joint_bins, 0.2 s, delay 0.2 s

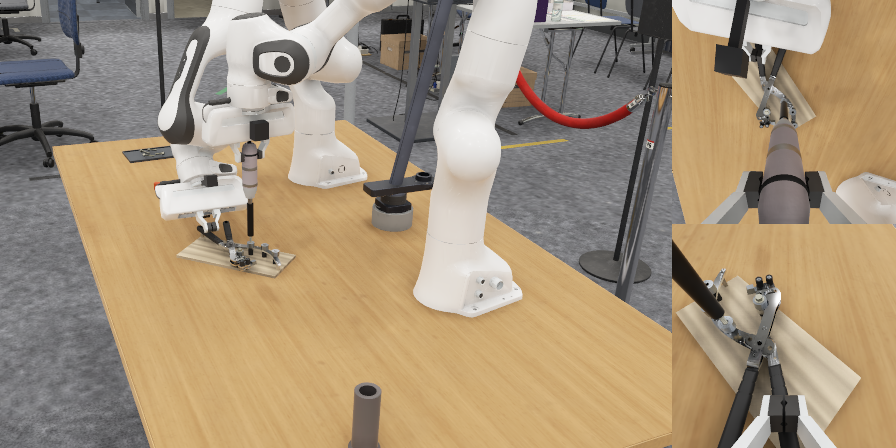R joints 36 26 -2 134 105 42 26, 448 -26 809, -1 75 -66, 100 1 0, 2. L joints 26 -11 18 145 5 45 -40, 383 57 999, 0 0 -100, -98 -18 0, 32. Camera 856 1509 1522, -39 -83 -41, -91 41 4

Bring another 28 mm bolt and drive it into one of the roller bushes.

128 128 128 128 128 128 128 19 128 129 128 129 128 126 128 0
